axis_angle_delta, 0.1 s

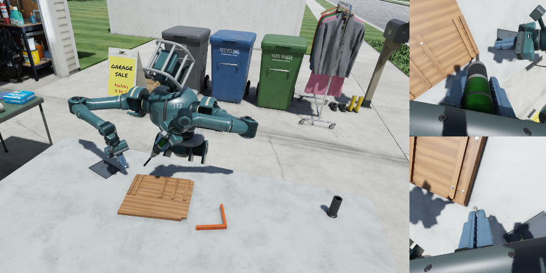R 382 -132 81, 1 37 -93, 64 -72 -28, 2. L 389 76 244, 0 -57 -82, -47 -73 50, 35. Base. Camera 1360 533 930, -83 -21 -51, -27 96 4

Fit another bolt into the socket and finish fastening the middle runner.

right position: 0.1 2.3 0.4; rotation: -0.02 -0.35 0.94 17.9; gripper: 0.0
left position: 0.0 0.0 0.1; rotation: -0.99 0.15 0.01 0.2; gripper: 0.0
base: 0.0 0.0 0.0
